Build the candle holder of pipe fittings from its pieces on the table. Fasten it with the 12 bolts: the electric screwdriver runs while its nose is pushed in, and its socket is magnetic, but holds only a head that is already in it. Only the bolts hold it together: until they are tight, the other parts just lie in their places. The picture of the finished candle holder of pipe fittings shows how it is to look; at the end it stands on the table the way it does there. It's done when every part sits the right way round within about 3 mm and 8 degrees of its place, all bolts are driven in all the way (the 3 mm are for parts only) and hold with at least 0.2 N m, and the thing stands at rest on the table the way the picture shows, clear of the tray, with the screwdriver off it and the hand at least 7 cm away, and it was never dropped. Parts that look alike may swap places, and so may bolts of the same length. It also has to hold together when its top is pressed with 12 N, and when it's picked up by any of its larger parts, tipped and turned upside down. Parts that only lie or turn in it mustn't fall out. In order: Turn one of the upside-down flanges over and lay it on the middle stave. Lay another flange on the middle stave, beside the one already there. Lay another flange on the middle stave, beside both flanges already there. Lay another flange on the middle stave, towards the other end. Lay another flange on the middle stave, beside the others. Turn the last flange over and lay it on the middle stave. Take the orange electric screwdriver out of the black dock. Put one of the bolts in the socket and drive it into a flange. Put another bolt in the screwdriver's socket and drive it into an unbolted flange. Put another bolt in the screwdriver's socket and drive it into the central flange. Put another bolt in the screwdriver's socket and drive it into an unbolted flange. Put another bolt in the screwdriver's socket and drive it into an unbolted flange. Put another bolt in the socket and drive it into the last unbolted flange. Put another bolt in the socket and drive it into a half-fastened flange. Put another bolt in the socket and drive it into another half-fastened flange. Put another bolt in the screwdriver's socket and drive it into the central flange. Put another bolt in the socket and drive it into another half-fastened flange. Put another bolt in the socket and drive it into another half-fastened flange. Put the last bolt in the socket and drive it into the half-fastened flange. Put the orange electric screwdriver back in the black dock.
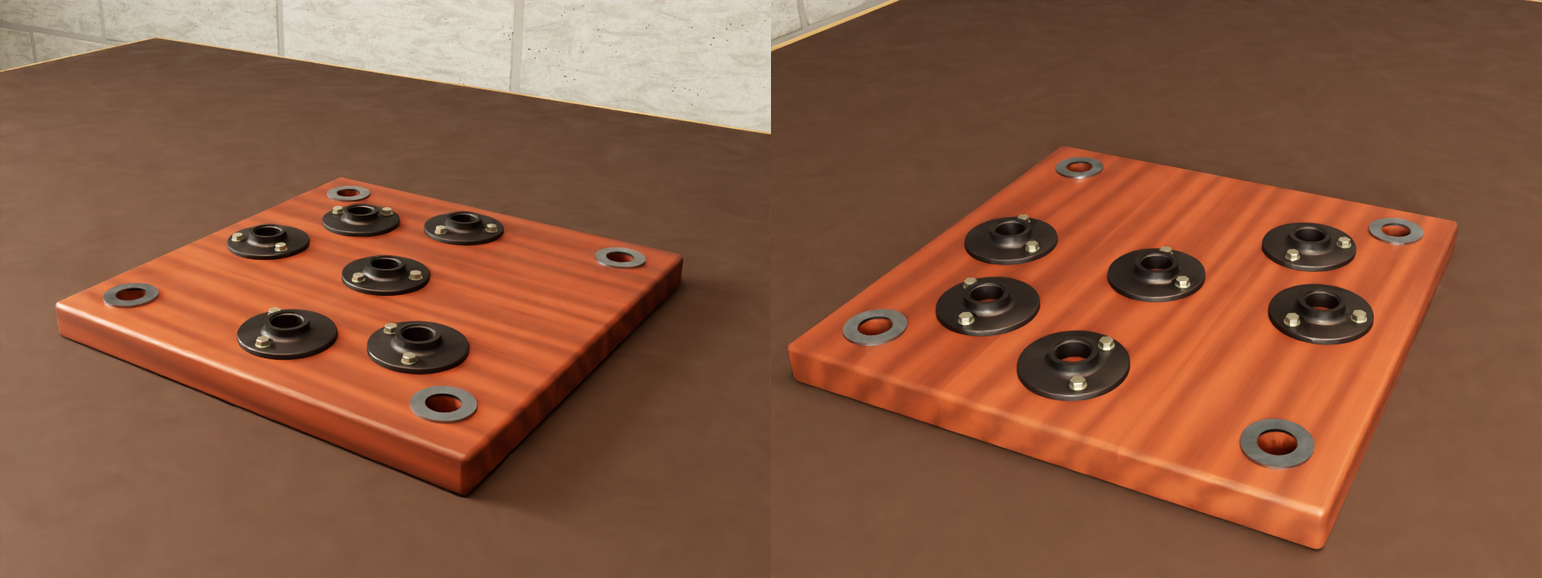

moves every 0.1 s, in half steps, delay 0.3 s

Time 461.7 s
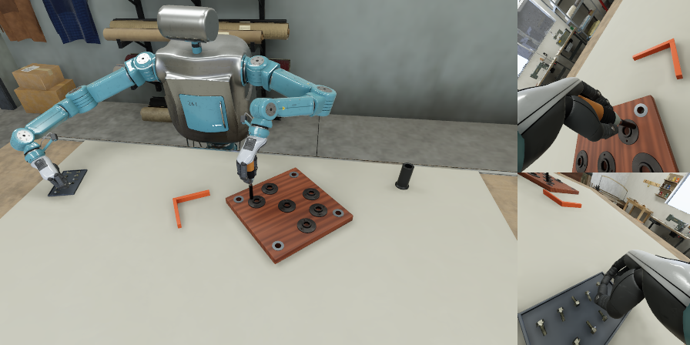C539 R313697473529595510551494414000t518541605i519554607m507545564e313646550 L488668444507600496551499586021t516477625i525440626m506443626e553636510

hold
Lt500486497
hold
hold
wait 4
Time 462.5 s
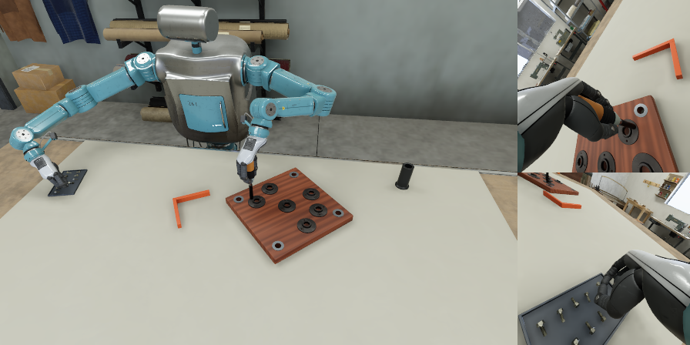C539 R313696473529595510551494414000t518541605i519554607m507545564e313646550 L488668444507600496551499586021t515477625i525440626m506442626e553636510

hold
hold
hold
hold
hold
hold
hold
Rt500503499
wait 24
R502498501
R503494499503500499500 L502500501
R509486499504500495500 L502496501
R520472496505500491500 L503490499t501487497
